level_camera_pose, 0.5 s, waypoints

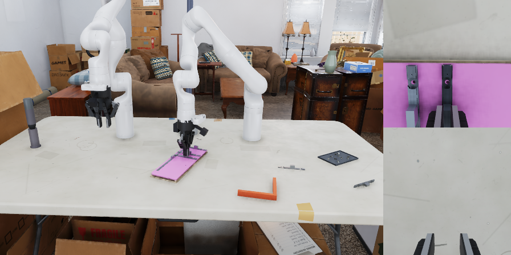R -345 384 1171, 0 100 1, -99 0 11, 26. L -21 536 1233, 0 100 0, -42 0 -91, 7. Camera 585, 0 33 94, 100 0 0
R414596543500600501401500511026 L495634558500600500458500409007

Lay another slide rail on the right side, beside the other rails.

L495634558500600500458500409021
